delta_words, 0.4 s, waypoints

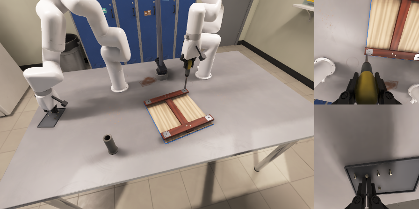R -638 629 594, -17 99 3, -16 0 -99, 2. L 179 434 768, 0 100 1, -87 0 -50, 34. Camera 658, -1 71 71, 100 2 0

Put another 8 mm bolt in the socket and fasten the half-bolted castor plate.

R up 11 tipaway 0 close 2 L left 1 down 1 close 34
